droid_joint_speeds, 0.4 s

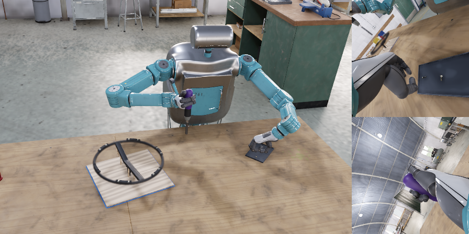R joints 77 65 -60 129 153 41 22, 592 -187 380, 47 78 42, 84 -53 5, 0, tips 67 95 78, 21 30 75, 5 28 63. L joints 84 24 -57 59 100 -91 -77, 598 135 43, -1 -5 -100, 30 95 -5, 3, tips 18 -33 106, 18 -60 108, 6 -43 74. Torso joints 159. Base. Camera 1851 -662 1093, -82 24 -52, 25 97 5

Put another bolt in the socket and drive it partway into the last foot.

[0.00, 0.00, 0.00, 0.00, 0.00, 0.00, 0.00, 1.00, 0.000, 0.000, 0.000, 0.000, 0.000, 0.000, 0.000, 0.000, 0.000, -0.15, 0.07, -0.01, 0.14, -0.02, 0.04, -0.08, 0.96, 0.000, 0.000, 0.000, 0.000, 0.000, 0.000, 0.000, 0.000, 0.000, 0.000, 0.000, 0.000, 0.000]
